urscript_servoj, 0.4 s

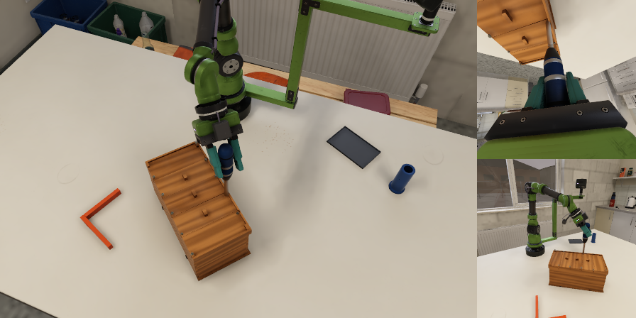R joints 47 3 64 105 10 49 -55, 424 180 293, 43 44 -79, -71 71 0, 38. Camera 871 370 1014, -54 -20 -82, -36 93 1
servoj([0.8253, 0.0514, 1.1125, 1.8327, 0.1743, 0.8561, -0.9561])
rq_move(151)

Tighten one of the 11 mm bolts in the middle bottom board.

servoj([0.8252, 0.0540, 1.1129, 1.8386, 0.1785, 0.8482, -0.9566])
rq_move(178)
